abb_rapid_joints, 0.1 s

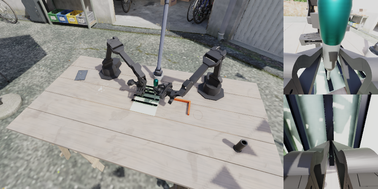R joints 60 28 88 0 65 150, 289 -67 792, 0 0 -100, 100 0 0, 5. L joints 40 19 112 93 64 51, 290 39 906, -30 -92 -25, -95 31 0, 29. Camera 1066 196 1683, -64 -22 -73, -29 96 -3
T_ROB_R: MoveAbsJ [60.4,28.0,87.6,0.0,64.5,150.5], vmax, fine, tool0;
T_ROB_R: g_MoveTo 5.3;
T_ROB_L: MoveAbsJ [40.0,18.7,112.2,93.0,64.1,51.2], vmax, fine, tool0;
T_ROB_L: g_MoveTo 29.0;

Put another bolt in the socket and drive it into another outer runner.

T_ROB_L: MoveAbsJ [40.0,18.8,112.1,93.0,64.1,51.1], vmax, fine, tool0;
T_ROB_L: g_MoveTo 19.0;
